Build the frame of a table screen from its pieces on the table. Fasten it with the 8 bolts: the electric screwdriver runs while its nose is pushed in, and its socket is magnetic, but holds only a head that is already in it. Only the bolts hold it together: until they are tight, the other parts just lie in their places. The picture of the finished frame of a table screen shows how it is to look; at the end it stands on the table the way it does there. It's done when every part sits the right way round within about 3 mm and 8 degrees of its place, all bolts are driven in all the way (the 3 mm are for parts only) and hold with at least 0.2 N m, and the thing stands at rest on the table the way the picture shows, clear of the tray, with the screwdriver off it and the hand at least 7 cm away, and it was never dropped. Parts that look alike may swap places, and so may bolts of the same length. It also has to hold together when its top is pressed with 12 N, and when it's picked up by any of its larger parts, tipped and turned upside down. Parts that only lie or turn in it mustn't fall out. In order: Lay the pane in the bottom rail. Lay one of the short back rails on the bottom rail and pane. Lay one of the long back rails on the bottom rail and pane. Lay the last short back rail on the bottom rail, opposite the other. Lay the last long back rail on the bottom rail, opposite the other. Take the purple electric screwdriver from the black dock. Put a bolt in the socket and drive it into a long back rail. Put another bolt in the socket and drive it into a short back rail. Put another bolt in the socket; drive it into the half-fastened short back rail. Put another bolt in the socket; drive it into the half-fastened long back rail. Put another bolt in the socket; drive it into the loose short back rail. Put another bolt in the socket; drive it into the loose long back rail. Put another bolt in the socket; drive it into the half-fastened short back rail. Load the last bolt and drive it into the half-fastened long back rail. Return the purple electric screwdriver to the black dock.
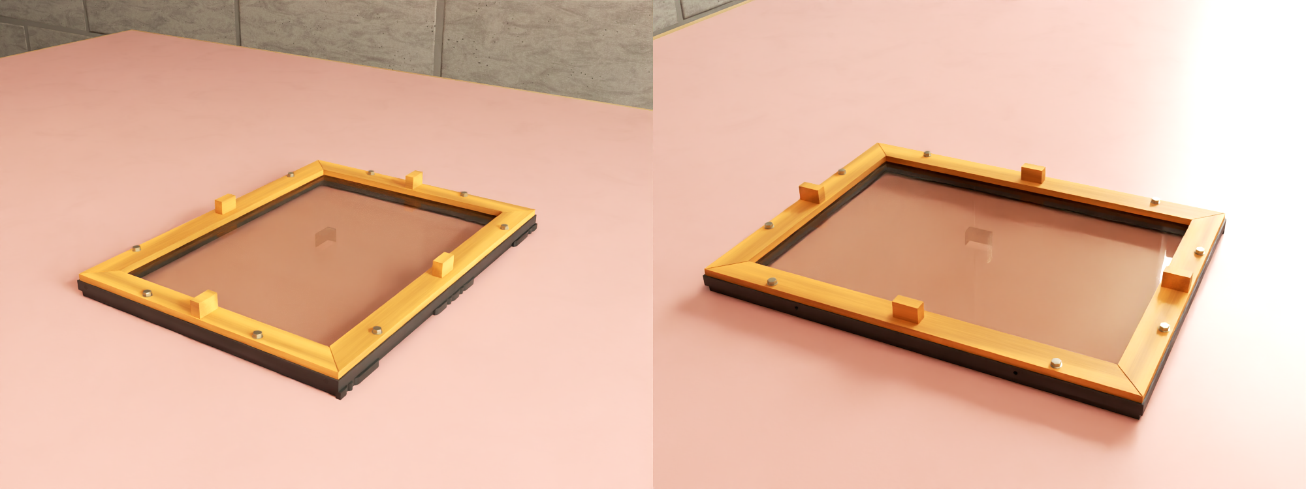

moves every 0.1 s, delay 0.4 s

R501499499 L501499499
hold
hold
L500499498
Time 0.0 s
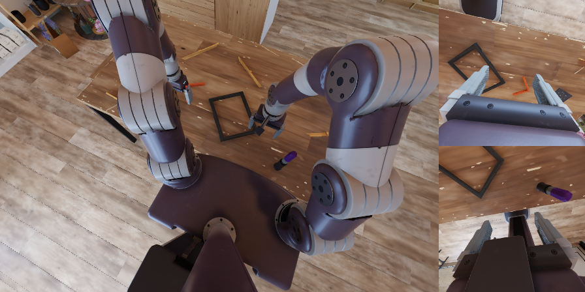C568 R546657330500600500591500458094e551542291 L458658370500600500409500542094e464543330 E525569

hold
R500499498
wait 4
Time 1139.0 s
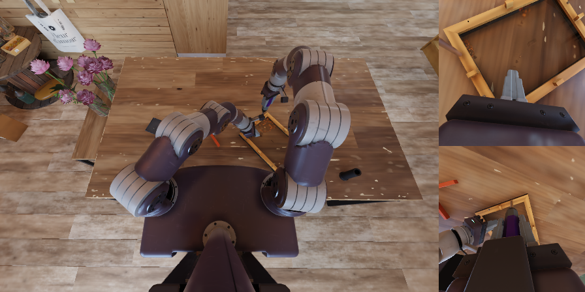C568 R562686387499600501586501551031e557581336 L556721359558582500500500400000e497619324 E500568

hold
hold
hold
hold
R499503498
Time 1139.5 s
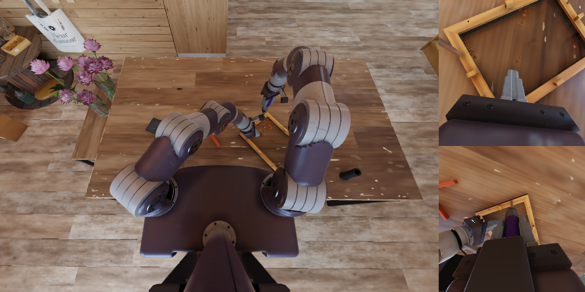C568 R562686387499600501586501551031e557581336 L556721359558582500500500400000e497619324 E500568

hold
hold
hold
hold
R499503499
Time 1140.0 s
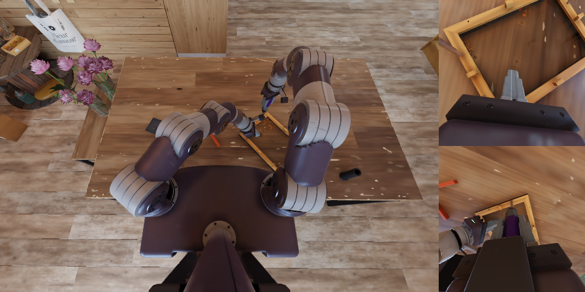C568 R562686387499600501586501551031e557581336 L556721359558582500500500400000e497619324 E500568

hold
R499503498
hold
hold
hold
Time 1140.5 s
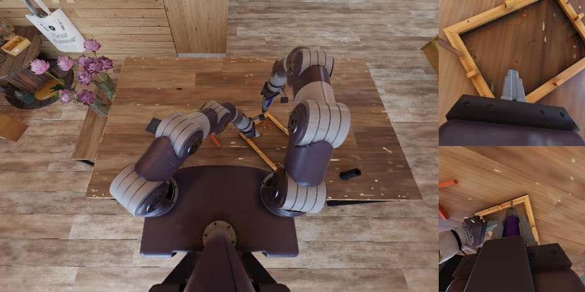C568 R562686387499600501586501551031e557581336 L556721359558582500500500400000e497619324 E500568

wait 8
R499503499
hold
R499503498
R499503498
hold
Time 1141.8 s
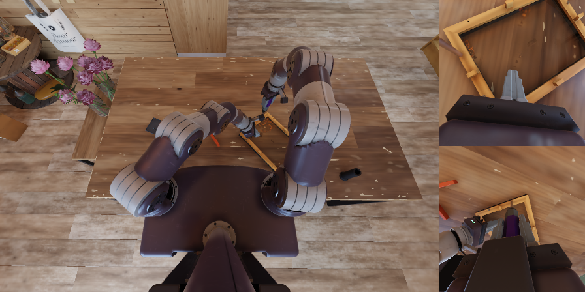C568 R562686387499600501586501551031e557581336 L556721359558582500500500400000e497619324 E500568

Re501497507
hold
hold
hold
hold
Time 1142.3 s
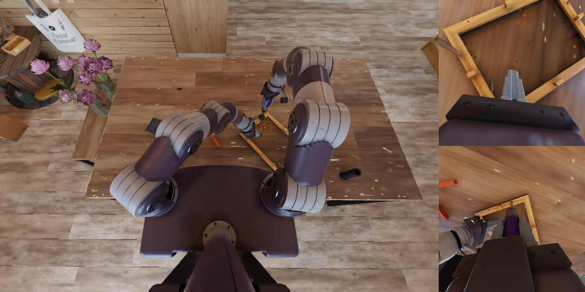C568 R562687387499600501586500551031e557581336 L556722359558582500500500400000e497620325 E500568

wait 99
R499502499
R499501499
R499499499
R499497499
R500494499 L500501498
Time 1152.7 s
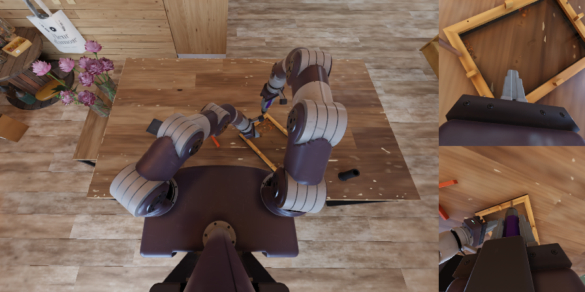C568 R562689387499600501586501551031e557582337 L556724359558582500500500400000e497622324 E500568

R500490499 L499501498
R500484500
R499482499 L499499498
R499483499 L499497499
R499486499 L498492499501500500500
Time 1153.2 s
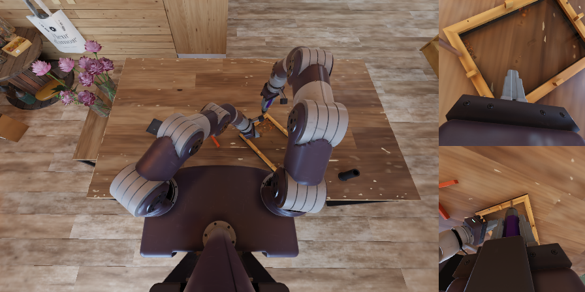C568 R562687386499600501586501551031e557581336 L556724358558582500500500400000e497622324 E500568

R499490499 L497486499501501500514
R498494499 L492482499504505500508
L484481500507509501500
L474483501511515502500
L466487501514521503500
